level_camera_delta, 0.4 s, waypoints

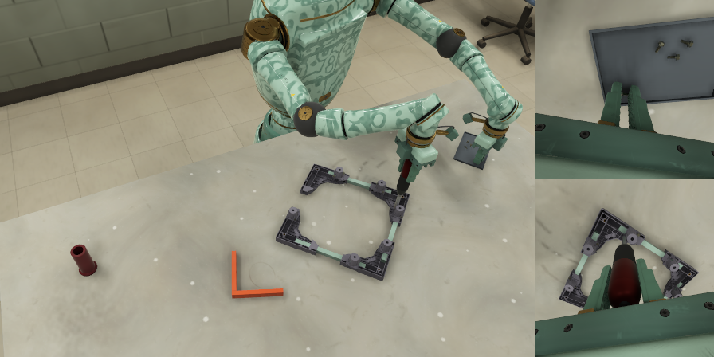R 373 906 816, -1 100 -1, 36 -1 -93, 32. L 690 1071 1027, 0 100 0, 75 0 67, 11. Base. Camera 1086, 0 75 66, 100 0 0

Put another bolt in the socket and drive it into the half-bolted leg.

R500503499500500500468 L500502500500500500489 B500500500
